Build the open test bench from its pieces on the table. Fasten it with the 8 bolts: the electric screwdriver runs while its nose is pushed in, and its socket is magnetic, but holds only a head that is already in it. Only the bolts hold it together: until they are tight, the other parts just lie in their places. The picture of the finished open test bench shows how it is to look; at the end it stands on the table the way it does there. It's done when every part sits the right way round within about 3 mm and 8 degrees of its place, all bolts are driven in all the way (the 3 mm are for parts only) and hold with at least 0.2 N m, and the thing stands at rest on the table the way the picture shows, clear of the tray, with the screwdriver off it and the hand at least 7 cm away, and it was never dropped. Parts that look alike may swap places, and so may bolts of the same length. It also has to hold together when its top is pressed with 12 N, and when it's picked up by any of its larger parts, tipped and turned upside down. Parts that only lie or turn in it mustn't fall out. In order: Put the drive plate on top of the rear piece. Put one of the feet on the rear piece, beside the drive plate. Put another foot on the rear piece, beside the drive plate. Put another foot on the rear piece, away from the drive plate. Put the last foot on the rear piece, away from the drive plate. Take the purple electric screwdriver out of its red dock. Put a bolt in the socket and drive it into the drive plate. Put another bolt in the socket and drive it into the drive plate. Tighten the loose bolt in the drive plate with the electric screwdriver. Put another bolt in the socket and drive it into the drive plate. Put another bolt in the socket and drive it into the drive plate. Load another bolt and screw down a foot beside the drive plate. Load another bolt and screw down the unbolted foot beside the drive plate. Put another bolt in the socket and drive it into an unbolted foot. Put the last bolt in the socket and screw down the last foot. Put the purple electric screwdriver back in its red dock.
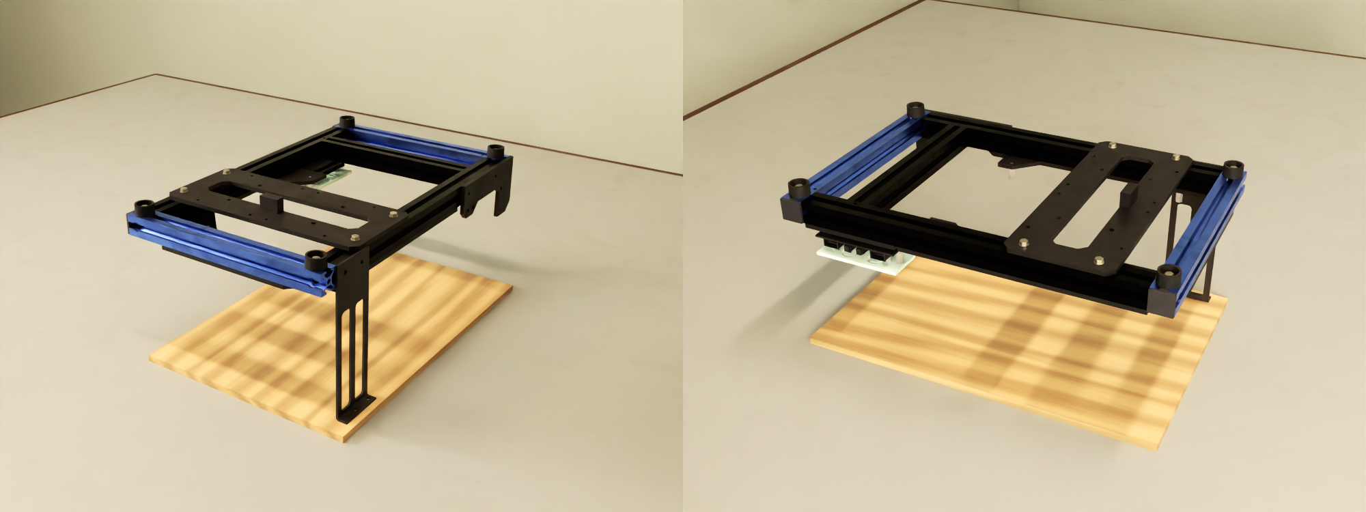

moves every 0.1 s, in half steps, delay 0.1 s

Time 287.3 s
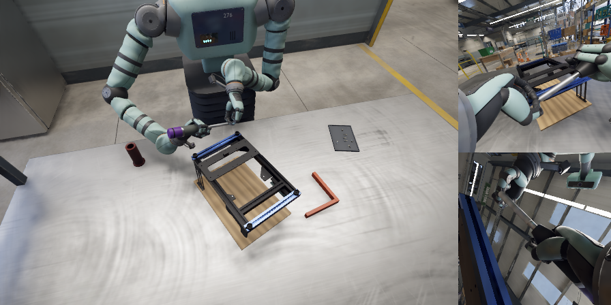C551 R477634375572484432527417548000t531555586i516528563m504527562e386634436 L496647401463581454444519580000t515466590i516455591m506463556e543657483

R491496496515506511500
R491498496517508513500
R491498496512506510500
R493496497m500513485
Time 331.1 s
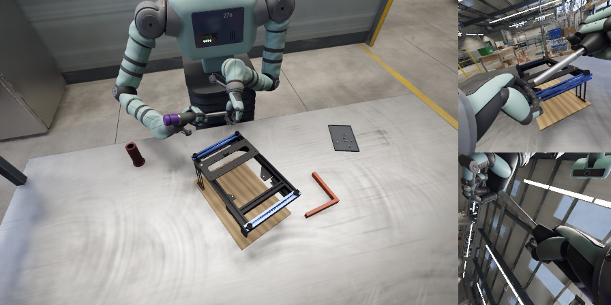C551 R476624377568494427534414539000t530555585i516528562m505527562e388643451 L496646401462581455444519581000t515465589i516454591m506463556e543657483

Rm500512485
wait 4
R500500502503502503500
R500504500507502505500
R500510498510504506500
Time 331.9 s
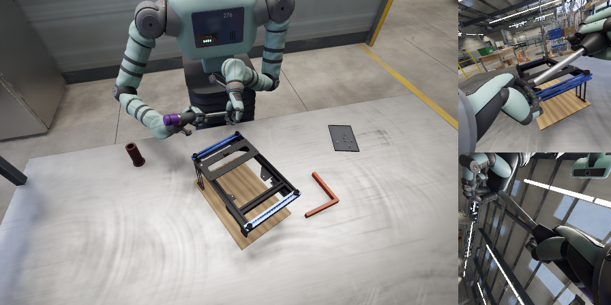C551 R476625377568495427535414538000t531555585i516528562m505527562e388643452 L496646401462581455444519581000t515465589i516454591m506463556e543657483

R497518497512506510500
R497520495517506511500
R497522495517506511500
R497522495517506511500m499512485
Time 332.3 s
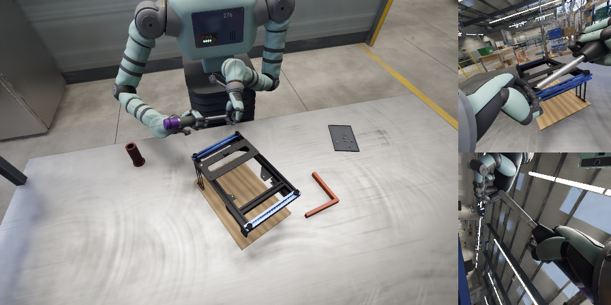C551 R475629376565505425540413529000t531555585i516528562m505527562e387643453 L496646401462581455444519581000t515465589i516454591m506463556e543657483

R497520495517506511500
R497520495517506511500t498507496
R495518497515506511500
R498512498510504508500m500512485
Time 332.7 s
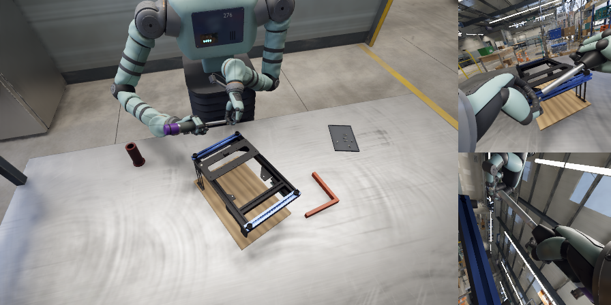C551 R474635374561519423547413516000t531555585i516528562m504527562e386642454 L496646401462581455444519581000t515465589i516454591m506463556e543657483

R500506498507502505500
R502502500505502503500
Rt498507496m501512485
hold
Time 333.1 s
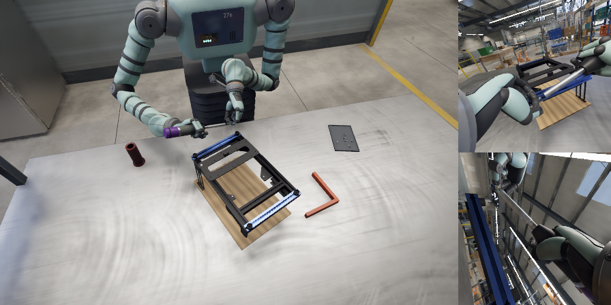C551 R473638374559525423550414510000t531555585i516528562m504527562e385642455 L496646401462581455444519581000t515465589i516454591m506463556e543657483

R501494504500500502500
hold
R500496502
hold
